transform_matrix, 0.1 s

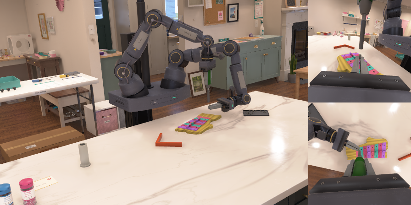R 401 137 1002, -1 0 -100, 35 -94 0, 29. L 406 152 849, -20 -98 -4, -98 20 0, 3. Base. Camera 1759 -1112 1434, -80 52 -28, 56 83 -7
right matrix: 0.935 0.354 -0.005 0.401 0.354 -0.935 -0.002 0.137 -0.006 0.000 -1.000 1.002; gripper: 0.029
left matrix: -0.007 -0.979 -0.202 0.406 -0.044 0.202 -0.978 0.152 0.999 0.002 -0.045 0.849; gripper: 0.003
base: 0.000 0.000 0.000

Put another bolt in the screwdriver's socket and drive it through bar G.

right matrix: 0.935 0.354 -0.004 0.401 0.354 -0.935 0.007 0.137 -0.002 -0.008 -1.000 0.999; gripper: 0.000
left matrix: 0.002 -0.979 -0.202 0.403 0.000 0.202 -0.979 0.147 1.000 0.002 0.001 0.851; gripper: 0.000
